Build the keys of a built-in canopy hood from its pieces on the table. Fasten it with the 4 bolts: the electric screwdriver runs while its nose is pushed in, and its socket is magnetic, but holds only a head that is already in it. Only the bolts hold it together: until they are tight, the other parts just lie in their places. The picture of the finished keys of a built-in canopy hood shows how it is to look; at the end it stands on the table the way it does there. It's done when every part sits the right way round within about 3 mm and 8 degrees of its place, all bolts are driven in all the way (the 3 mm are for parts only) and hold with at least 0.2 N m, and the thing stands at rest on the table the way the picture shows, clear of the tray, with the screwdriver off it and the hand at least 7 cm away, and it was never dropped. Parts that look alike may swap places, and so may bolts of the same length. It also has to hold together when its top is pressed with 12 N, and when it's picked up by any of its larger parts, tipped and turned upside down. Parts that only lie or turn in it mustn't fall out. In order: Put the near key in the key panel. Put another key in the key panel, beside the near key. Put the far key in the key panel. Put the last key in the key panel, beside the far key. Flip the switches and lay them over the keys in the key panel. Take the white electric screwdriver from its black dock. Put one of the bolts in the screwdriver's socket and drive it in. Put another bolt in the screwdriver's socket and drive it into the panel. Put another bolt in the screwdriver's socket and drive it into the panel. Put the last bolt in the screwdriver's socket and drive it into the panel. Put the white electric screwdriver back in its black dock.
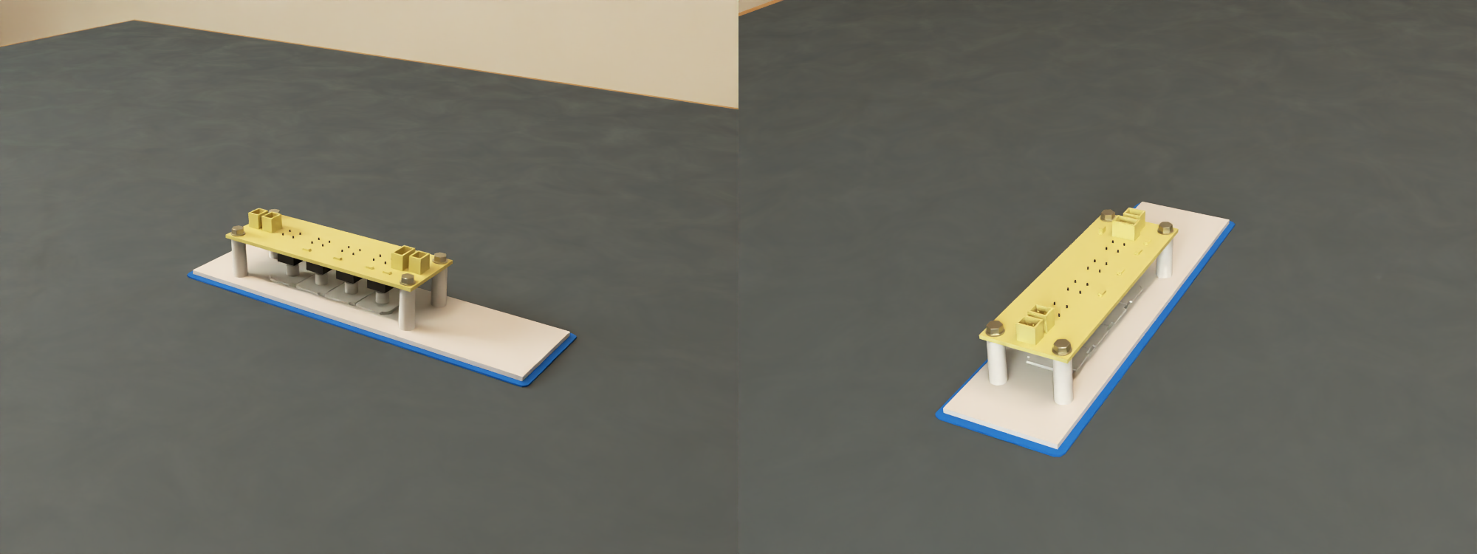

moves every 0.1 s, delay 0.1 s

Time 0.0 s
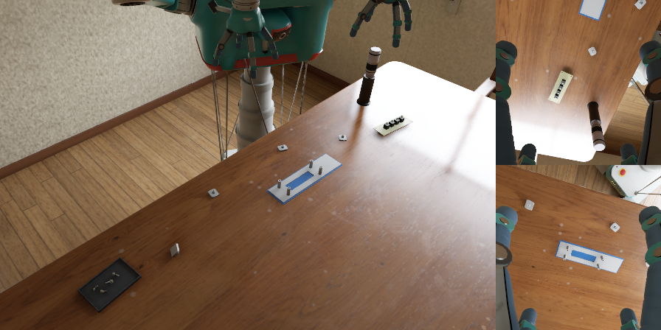C542 R498617474500600500597500526126t500427623i572500623m500572623r428500623e431581494 L581607494500600500403500474126t500573623i573500623m500427623r427500623e622585543

R500499501 L500499501
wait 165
R499498501 L499498501 B500500498
R496498501500501500500 L497498499500501500500 B500500491
R491498502500502500500 L492498496500502500500 B500500481
R485499503500503500500 L487498494500503500500 B500500471
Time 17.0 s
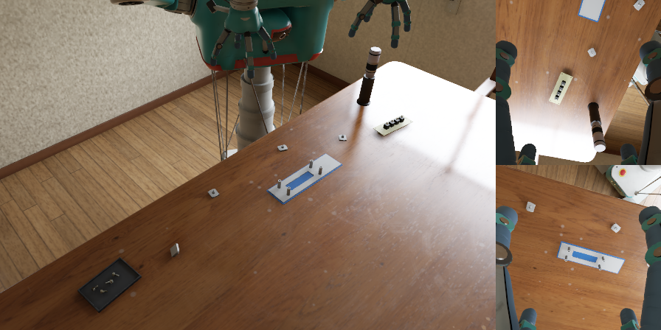C542 R496617474500600500597500523126t500427623i572500623m500572623r428500623e430581495 L579607492500600500403500476126t500573623i573500623m500427623r427500623e622585542

R482499504500504500500 L484498493500504500500 B500499463
R482499504500504500500 L483499492500504500500 B500497455
R482499503500504500500 L483500492500504500500 B500496448
R482498503500503500500 L483499493499504500500 B500494442
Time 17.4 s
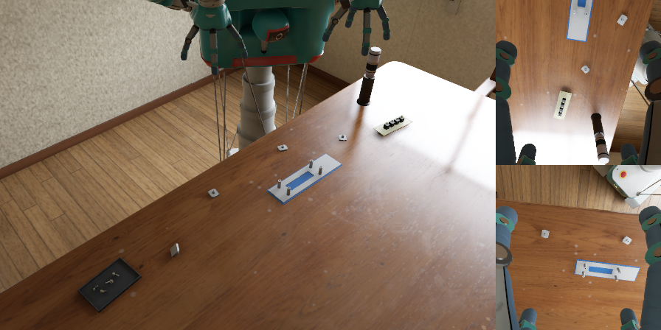C542 R476617479500600500600500506126t500427623i572500623m500572623r428500623e415581506 L561606482500600500400500493126t500573623i573500623m500427623r427500623e611585528

R484498505500503500500 L483498496499503500500 B500492436
R486498506500503500500 L484498497500502500500 B500490432
R486499505500503500500 L485499498500502500500 B500487428
R487498505500502500500 L486499500500502500500 B501485424
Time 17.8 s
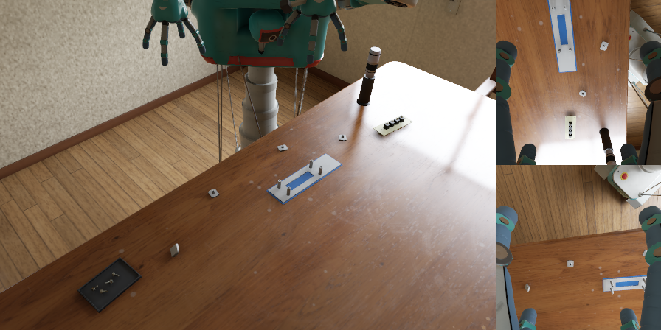C542 R450617490500600500598500482126t500427623i572500623m500572623r428500623e396581529 L533607472500600500402500517126t500573623i573500623m500427623r427500623e592584508

R488498505500501500500 L487498501500502500500 B501482424
R491499505 L490498501 B501479426
R495499504 L494498502 B501476427
R495498502 L496499502 B500473429
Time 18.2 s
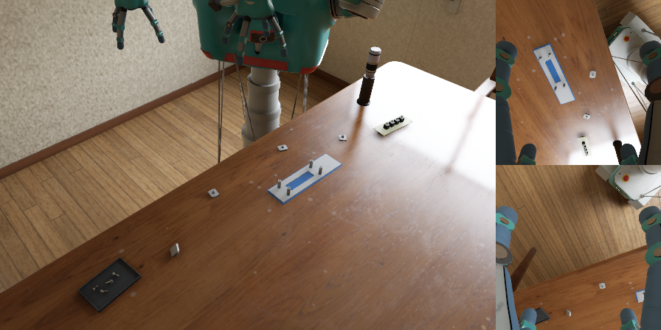C542 R424617509500600500590500457126t500427623i572500623m500572623r428500623e383582561 L499606469500600500410500543126t500573623i573500623m500427623r427500623e566584489

R495498500 L497499503499499500500 B500470433
R497499500500499500500 L499498503 B500467435
R497499499 L499498503500499500500 B500464441
R499499496500498500500 L503499501500498500500 B499461450
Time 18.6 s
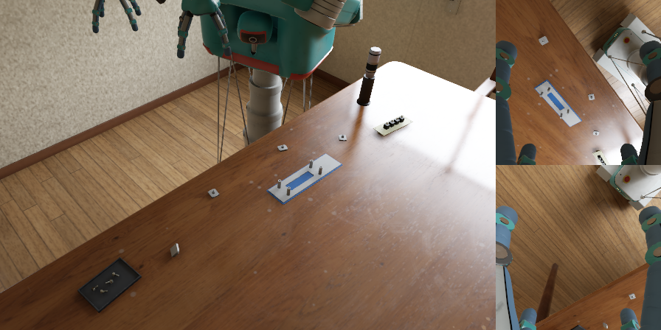C542 R407617529501600500578500437126t500427623i572500623m500572623r428500623e381582591 L471606474500600500422500563126t500573623i573500623m500427623r427500623e540583477

R502498492500497500500 L508499499500497500500 B499458460
R503498490500496501500 L511498497500496500500 B498455465
R501498492500496501500 L509498499500496500500 B498453472
R502499491500496500500 L509498498500496500500 B497451478
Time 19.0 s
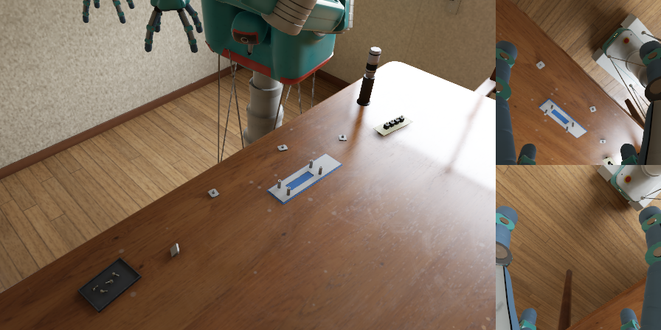C542 R398617541500600500570500428126t500427623i572500623m500572623r428500623e384582609 L456606479500600499430500571126t500573623i573500623m500427623r427500623e522583469

R502498492500497500500 L509498499500497500500 B496450487
R504498490500497500500 L511498496501497500500 B496449492
R505497494 L510498498 B496449489
R501498499499499500500 L504498501500499500500 B499448493
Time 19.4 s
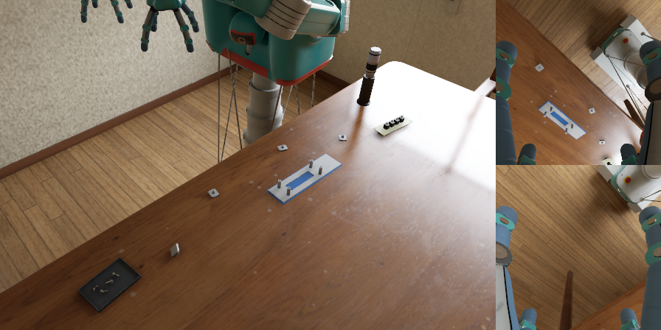C542 R397617542500600500570500429126t500427623i572500623m500572623r428500623e386582611 L455606479500600500430500571126t500573623i573500623m500427623r427500623e518584465

R501499498500499500500 L503499501499499500500 B508448495
R500500494500498500500 L504500498500498500500 B522447509
R502501483501497500500 L509501489501496500500 B534448518
R503500481500496500500 L512501487501496500500 B544449521
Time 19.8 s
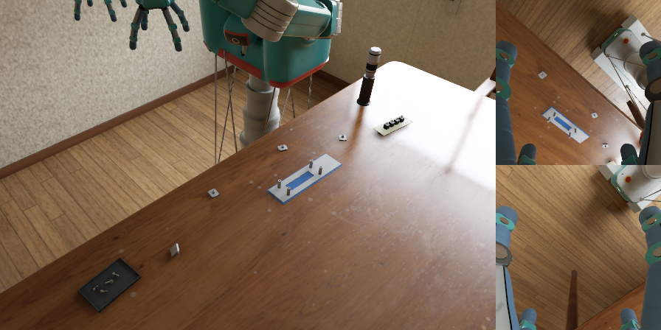C542 R391617540500600500568500427126t500427623i572500623m500572623r428500623e384582611 L447606477500600500432500573126t500573623i573500623m500427623r427500623e511584460

R504498488500497500500 L510498494500498500500 B553450521
R503498495 L506497499 B559451522
R502499496500499500500 L503498498500499500500 B563452523
R502499497 L503499496 B565453523
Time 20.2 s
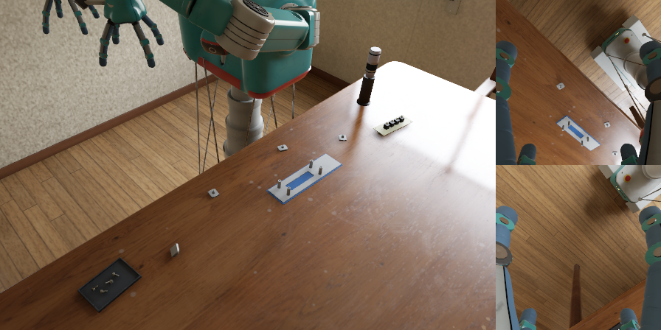C542 R375617520500600500571500429126t500427623i572500623m500572623r428500623e369582591 L433607459500600500430500571126t500573623i573500623m500427623r427500623e499584443

R503498498 L504498498 B564454523
R503497499 L504498500 B560455523
R504497499 L504498500 B553456523
R504498499 L504498499 B543457524
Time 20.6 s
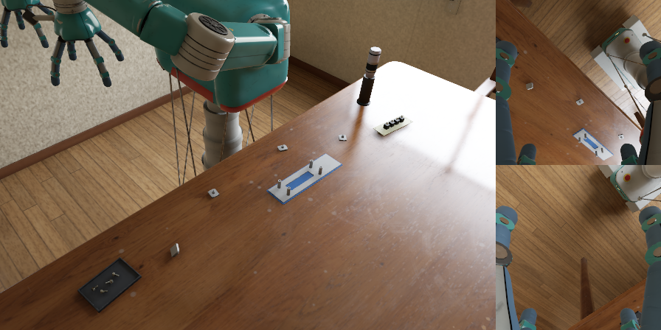C542 R357617501500600500571500430126t500427623i572500623m500572623r428500623e350582572 L415607440500600500429499570126t500573623i573500623m500427623r427500623e481585424

R504498500 B532457524
R504497501 L504497501 B520457524
R503498500 L504498501
R503498500 L504498501
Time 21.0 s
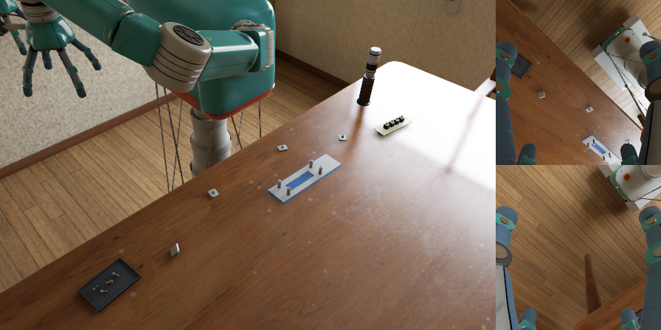C542 R349617492500600500571500430126t500427623i572500623m500572623r428500623e340582562 L408607431500600500429500570126t500573623i573500623m500427623r427500623e471585414

R504498502 L502498500
R496498512500503500500 L490499505500503500500
R492500517500504499500 L484499508499504499500
R496499512500503500500 L490499506
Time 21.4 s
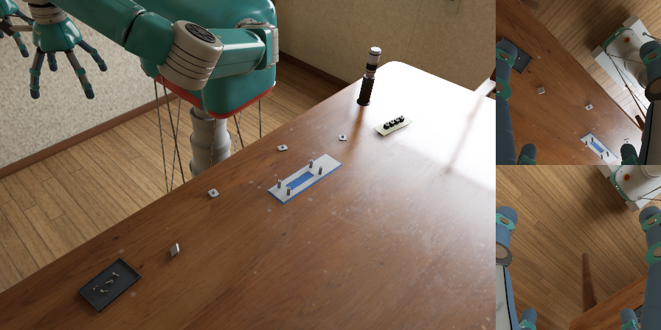C542 R351617491500600500572500431126t500427623i572500623m500572623r428500623e338582558 L410607430500600500428500569126t500573623i573500623m500427623r427500623e475585416

L499498503500501500500
L502498501
R501499499
hold
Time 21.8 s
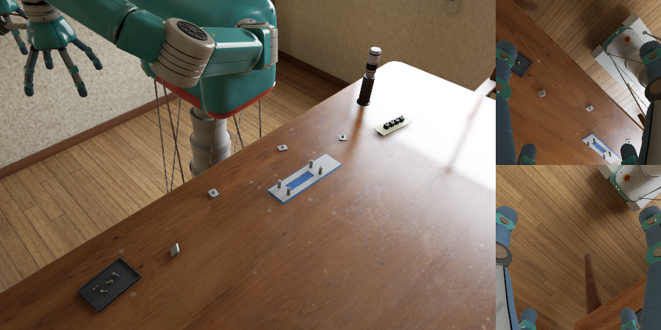C542 R350617493500600500571500429126t500427623i572500623m500572623r428500623e337582562 L408606431500600500429500570126t500573623i573500623m500427623r427500623e472584417

R501498501 B500500500
B500500502
R501499499 L503499500 B500500507
R503499495500498500500 L507498498500498500500 B499500514
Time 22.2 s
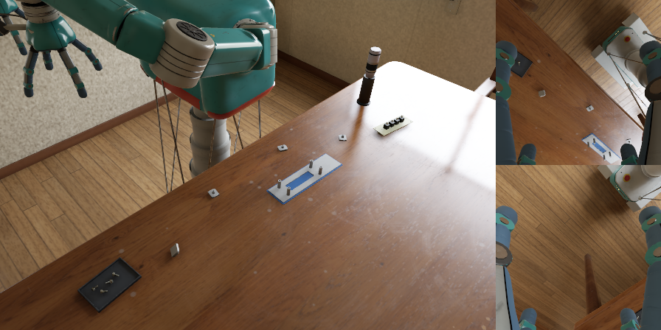C542 R350617492500600500571500430126t500427623i572500623m500572623r428500623e337582561 L408607431500600500429500570126t500573623i573500623m500427623r427500623e472584417

R506498489500497500500 L511498495500497500500 B499500524
R508498487500497500500 L515498494500497500500 B500501530
R507499487500497500500 L515499494500497500500 B500502536
R507499488500497500500 L513499494500497500500 B500503542
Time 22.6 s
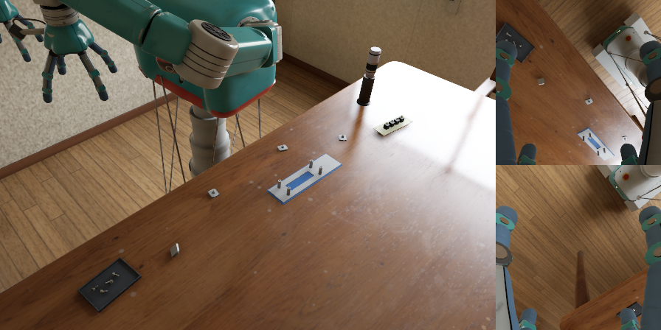C542 R355617481500600500578500438126t500427623i572500623m500572623r428500623e337582550 L420606426500600500422500562126t500573623i573500623m500427623r427500623e482585416

R509498489500497500500 L513499495500497500500 B501505547
R509498489499497500500 L513498495500497500500 B501506551
R508499489 L512499495500498500500 B501508556
R509499491500498500500 L512498497500498500500 B501510560
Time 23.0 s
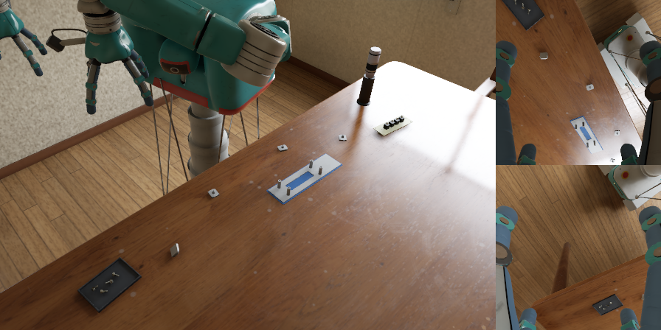C542 R368617461500600500589500454126t500427623i572500623m500572623r428500623e339582528 L442607420500600500411500546126t500573623i573500623m500427623r427500623e503585419

R510499492500498501500 L513498497500498500500 B501512564
R510498493500498501500 L512499497500498500500 B501515567
R510498494500498500500 L512499498500498500500 B501517572
R511498494500498500500 L513498499500498500500 B502520575
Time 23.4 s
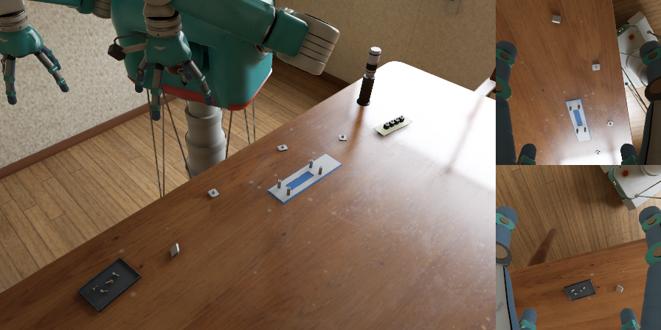C542 R387617442500600500597500475126t500427623i572500623m500572623r428500623e345581502 L469607419500600500403500525126t500573623i573500623m500427623r427500623e528586430

R512498495500498500500 L513498500 B504522580
R513498495 L513498500500499500500 B505525578
R508500497 L508499499 B505528569
R500499502499501499500 L500498499500501500500e501497502 B504531569
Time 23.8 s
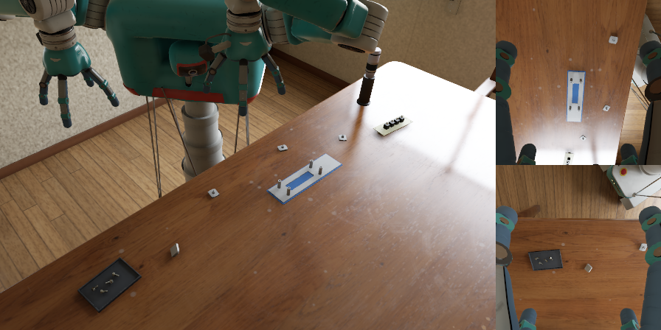C542 R418617425499600501600501503126t500427623i572500623m500572623r428500623e360581471 L502607425500600500400500497126t500573623i573500623m500427623r427500623e556586453

R501498503 L501498499 B504534570
R505498501500501500500 L506499499 B504537569
R507499501 L507499500 B504540567
L503498500500501500500 B504543562
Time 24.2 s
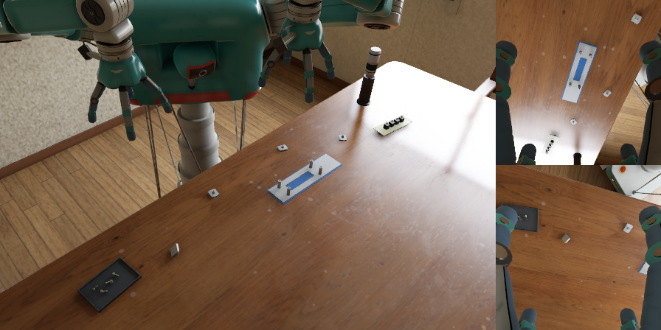C542 R447617416500600500596500528126t500427623i572500623m500572623r428500623e379581445 L529607437500600500404500472126t500573623i573500623m500427623r427500623e573586479

R500498502500501500500 L501498499 B503546558
R500498502500502500500 L501499498500502500500 B502549556
R501498503 L503499499 B502552553
R500498503500501500500 L502498499500501500500 B502554549
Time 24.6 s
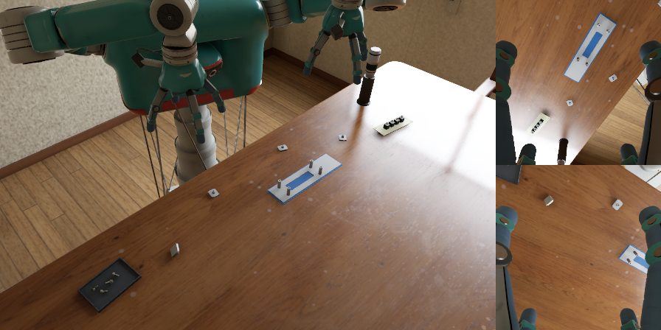C542 R475617414500600500588500548126t500427623i572500623m500572623r428500623e402581426 L550607453500600500412500452126t500573623i573500623m500427623r427500623e582586505

R499499502500502500500 L501498498500501499500 B501557546
R499499502 L501499498500502499500 B501560543
R498498502500502500500 L501498498500502500500 B501562537
R496498501500502500500 L500498496500502500500 B500565532
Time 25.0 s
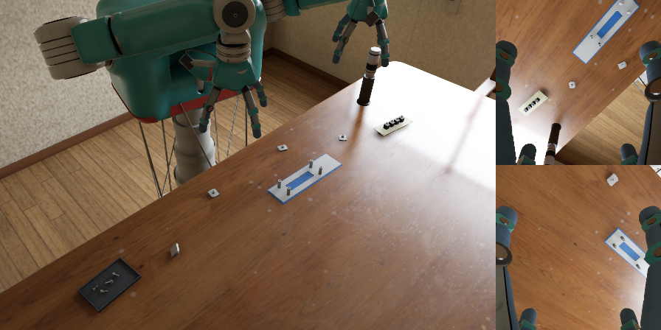C542 R497617418500600500578500563126t500427623i572500623m500572623r428500623e424581414 L564607469500600500422500438126t500573623i573500623m500427623r427500623e584586527

R495499501500502500500 L499499495500502500500 B499567527
R495499501500502500500 L499499495500502500500 B499569521
R494499500500503500500 L499498494500503500500 B498571515
R493498499500503500500 L498498493500503500500 B497572510
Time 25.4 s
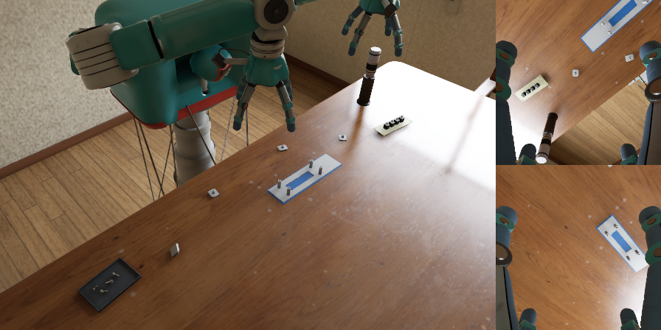C542 R510617421500600500571500570126t500427623i572500623m500572623r428500623e441581406 L572607479500600500429500429126t500573623i573500623m500427623r427500623e583586541

R491498498500503499500 L496498493500503500500 B497574504
R491497499500502499500 L496497495 B496574503
R495498501500501500500 L498498498500501500500 B496575503
R498498501 L498499500
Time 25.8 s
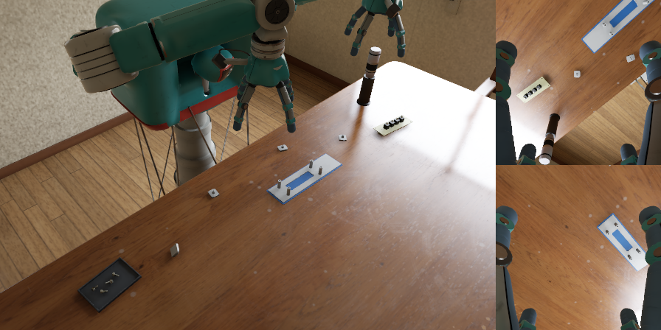C542 R507617420500600500574500567126t500427623i572500623m500572623r428500623e441581404 L572607475500600500426500432126t500573623i573500623m500427623r427500623e582586541

R507499506500498500500 L503498510499498500500
R510499507500497500500 L505499513499497500500e504498513
R502499503500499500500 L501499503500500500500
R488499492500504500500 L495499485501504500500
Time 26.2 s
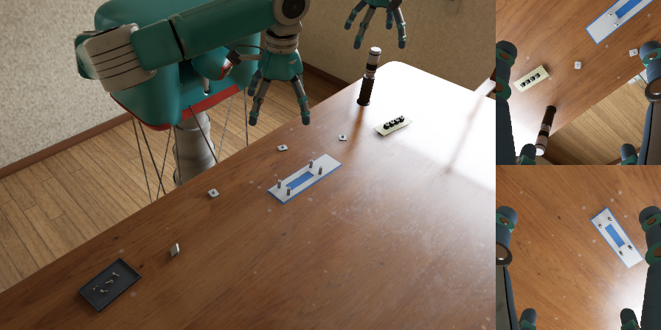C542 R517617426500600500567500575126t500427623i572500623m500572623r428500623e449580404 L576606487500600499433500425126t500573623i573500623m500427623r427500623e581586550

R479499487500506500500 L489498475501506500500
R487497495 L491497489500502499500
R512497511499496500500 L507498519499496499500
R523498513499494500500 L513500526499494500500
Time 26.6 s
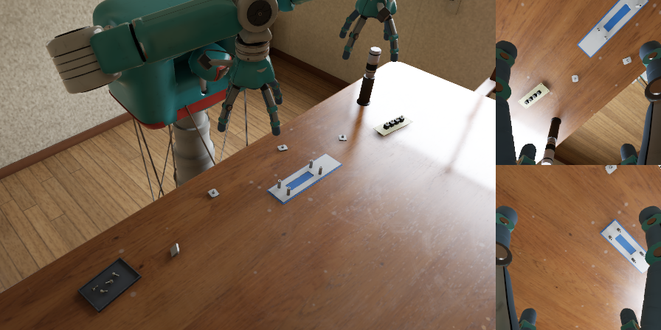C542 R505617420500600500575500566126t500427623i572500623m500572623r428500623e435580404 L569606475501600501425501433126t500573623i573500623m500427623r427500623e581585536

R511500504 L505499511
R497500497 L498499496500500500500 B499500497
R490499496500501500500 L494497492501502499500
R496497507500500500500 L499495504
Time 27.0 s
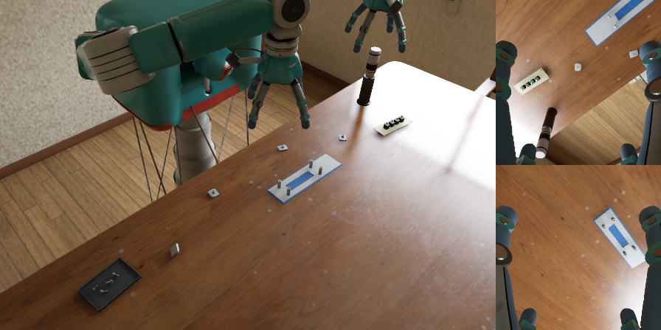C542 R516618425500600500566500575126t500427623i572500623m500572623r428500623e447580404 L575607486501600501434501425126t500573623i573500623m500427623r427500623e581586549

R499497500500502500500 L500500499500502500500
hold
R498498500500500499500 L498498500500500500500
R501496507 L500497509499499500500
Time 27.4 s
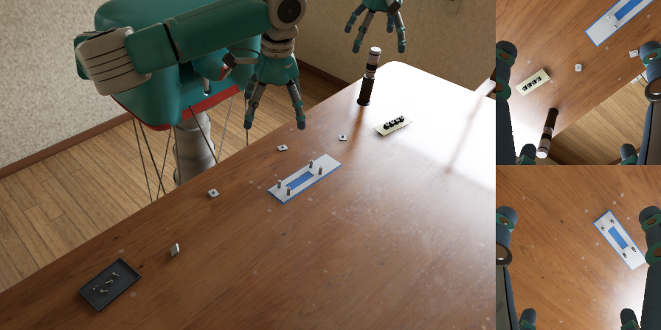C542 R514618424500600500569500572126t500427623i572500623m500572623r428500623e446580404 L574607483501600501431501428126t500573623i573500623m500427623r427500623e580585548

R503498504500498500500 L501498507500498500500
R503500500 L501499501
hold
L499498502
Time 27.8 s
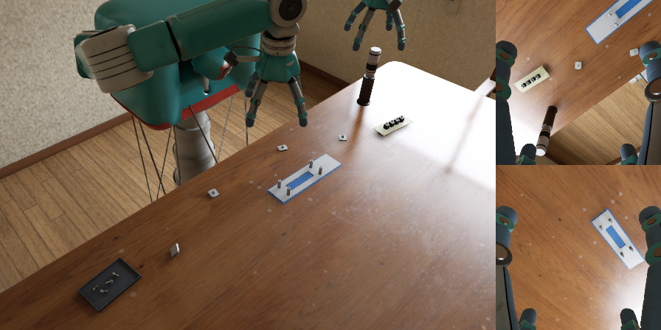C542 R515617425500600500568500573126t500427623i572500623m500572623r428500623e447580405 L574607485501600501432501427126t500573623i573500623m500427623r427500623e581585549

hold
hold
hold
hold
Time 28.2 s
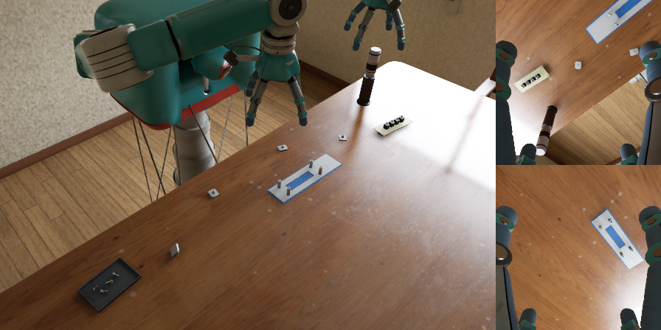C542 R515617425500600500568500573126t500427623i572500623m500572623r428500623e447580405 L574607485501600501432501427126t500573623i573500623m500427623r427500623e581585549

hold
L499498501
hold
hold
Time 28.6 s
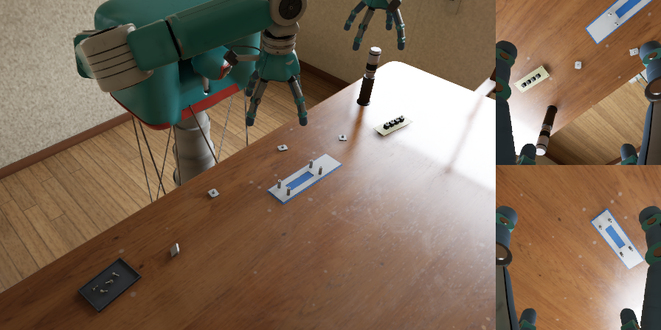C542 R515617425500600500568500573126t500427623i572500623m500572623r428500623e447580405 L574607485501600501432501427126t500573623i573500623m500427623r427500623e581585549

hold
hold
hold
hold
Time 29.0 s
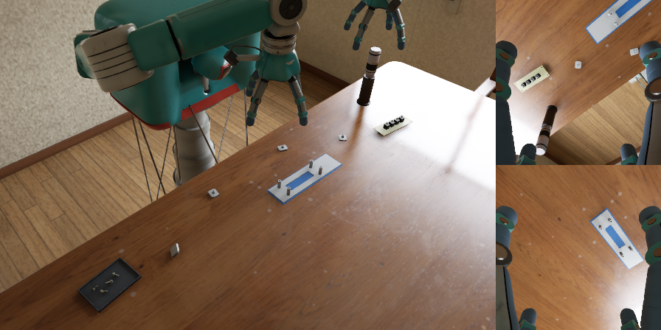C542 R515617425500600500568500573126t500427623i572500623m500572623r428500623e447580405 L574607486501600501432501427126t500573623i573500623m500427623r427500623e581585550

R499499500 L499499500
hold
hold
hold
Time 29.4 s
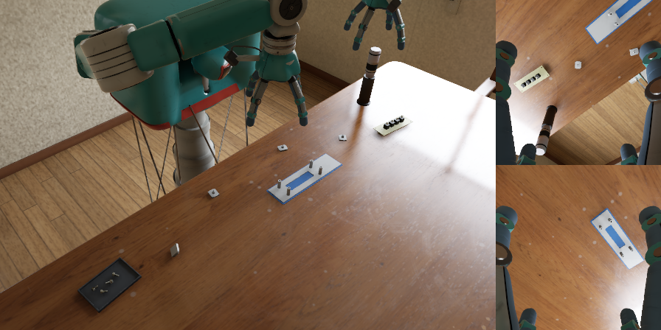C542 R515617425500600500568500573126t500427623i572500623m500572623r428500623e447580404 L574607485501600501432501427126t500573623i573500623m500427623r427500623e581585549

hold
hold
hold
hold
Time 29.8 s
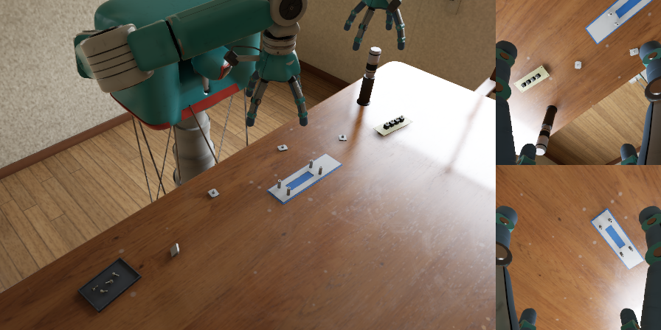C542 R515617425500600500568500573126t500427623i572500623m500572623r428500623e447580404 L574607485501600501432501427126t500573623i573500623m500427623r427500623e581585549

R499498501
hold
hold
hold
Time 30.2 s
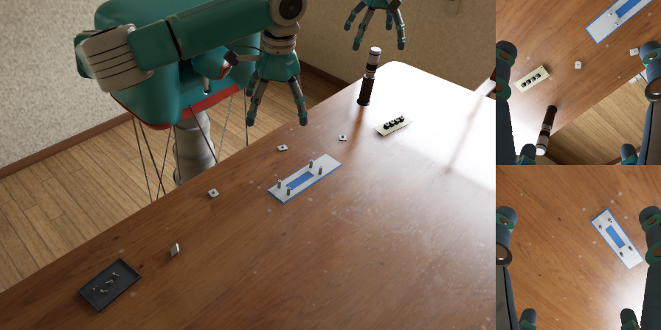C542 R515617425500600500568500573126t500427623i572500623m500572623r428500623e447580404 L574607485501600501432501427126t500573623i573500623m500427623r427500623e581585549

hold
hold
hold
hold
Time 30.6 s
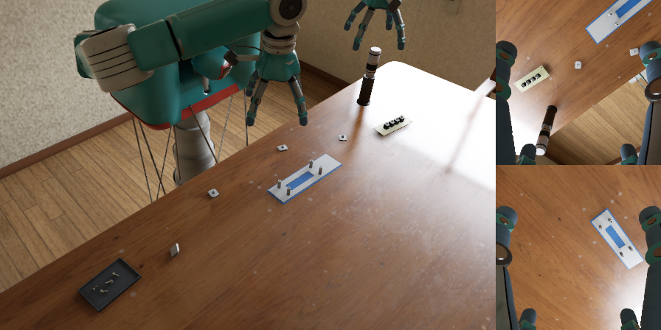C542 R515617425500600500568500573126t500427623i572500623m500572623r428500623e447580404 L574607485501600501432501427126t500573623i573500623m500427623r427500623e581585549

hold
hold
hold
hold
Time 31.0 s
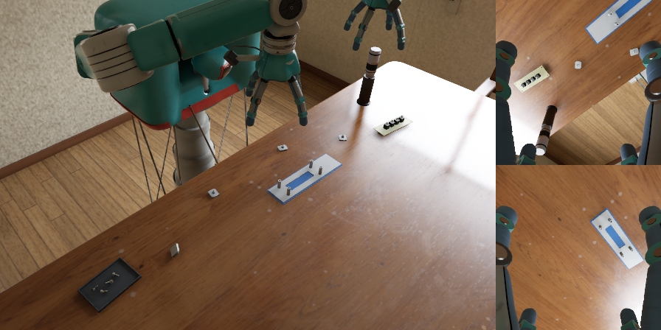C542 R515617425500600500568500573126t500427623i572500623m500572623r428500623e447580404 L574607485501600501432501427126t500573623i573500623m500427623r427500623e581585549

hold
hold
hold
hold
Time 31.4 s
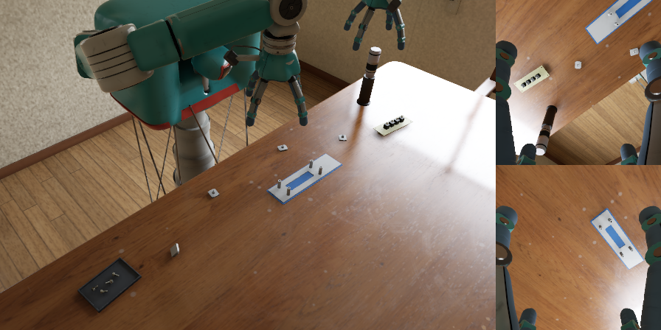C542 R515617425500600500568500573126t500427623i572500623m500572623r428500623e447580404 L574607485501600501432501427126t500573623i573500623m500427623r427500623e581585549

hold
hold
hold
hold
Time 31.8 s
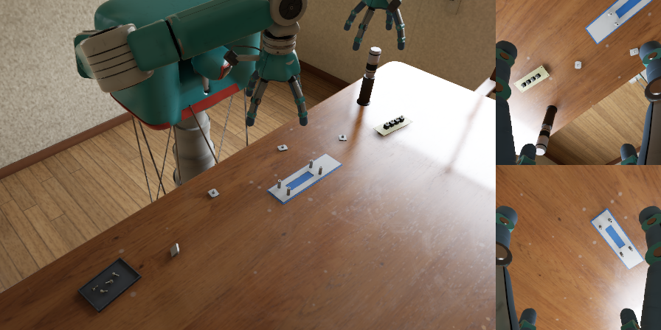C542 R515617425500600500568500573126t500427623i572500623m500572623r428500623e447580404 L574607485501600501432501427126t500573623i573500623m500427623r427500623e581585549

hold
hold
hold
hold
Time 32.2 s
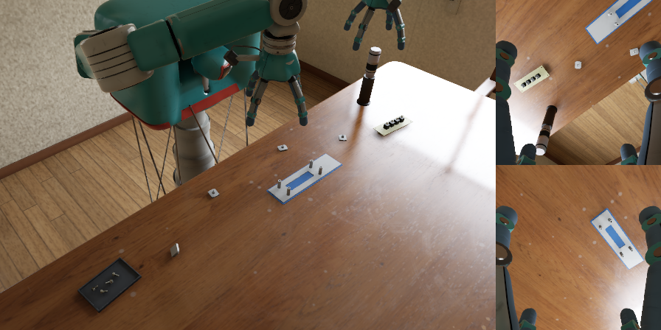C542 R515617425500600500568500573126t500427623i572500623m500572623r428500623e447580404 L574607485501600501432501427126t500573623i573500623m500427623r427500623e581585549

hold
hold
hold
hold
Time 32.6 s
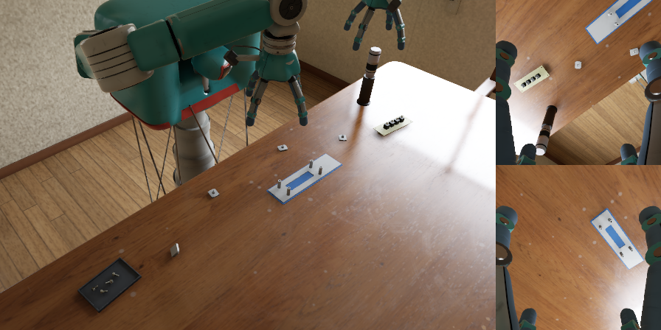C542 R515617425500600500568500573126t500427623i572500623m500572623r428500623e447580404 L574607485501600501432501427126t500573623i573500623m500427623r427500623e581585549

hold
hold
hold
hold
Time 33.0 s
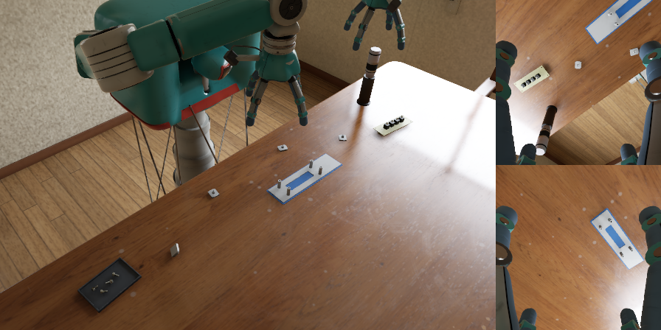C542 R515617425500600500568500573126t500427623i572500623m500572623r428500623e447580404 L574607485501600501432501427126t500573623i573500623m500427623r427500623e581585549

hold
hold
hold
hold
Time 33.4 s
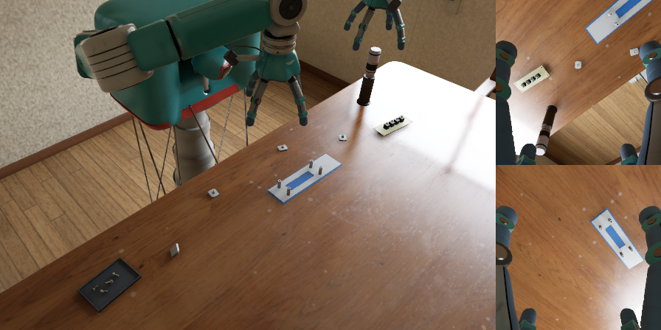C542 R515617425500600500568500573126t500427623i572500623m500572623r428500623e447580404 L574607485501600501432501427126t500573623i573500623m500427623r427500623e581585549

hold
hold
hold
hold
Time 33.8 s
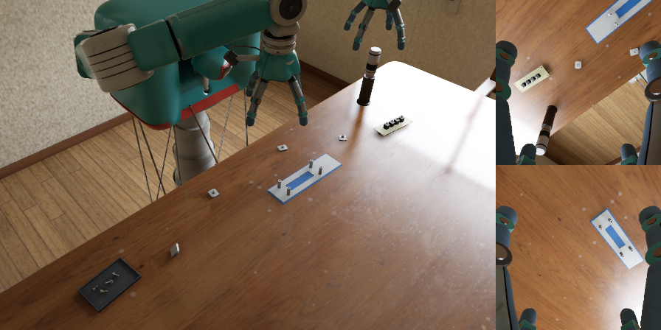C542 R515617425500600500568500573126t500427623i572500623m500572623r428500623e447580404 L574607485501600501432501427126t500573623i573500623m500427623r427500623e581585549

hold
hold
hold
hold
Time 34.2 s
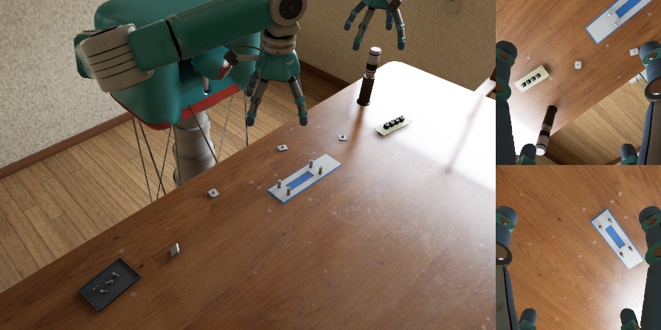C542 R515617425500600500568500573126t500427623i572500623m500572623r428500623e447580404 L574607485501600501432501427126t500573623i573500623m500427623r427500623e581585549

hold
hold
hold
hold
hold
